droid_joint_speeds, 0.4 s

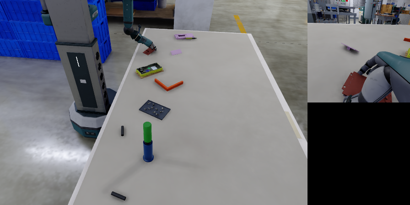R joints 88 66 117 -54 50, 109 -514 782, 47 -36 -81, -59 -81 1, 36, tips 15 10 124, 15 79 126, 7 45 64. Torso joints 710. Base. Camera -1406 -729 1551, 74 10 -66, 13 -99 0

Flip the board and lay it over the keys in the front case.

[0.02, 0.13, -0.07, -0.18, 0.23, 0.78, 0.000, 0.000, 0.000, 0.000, 0.000, 0.000, 0.000, 0.000, 0.000, 0.000, 0.000, 0.000, 0.000]
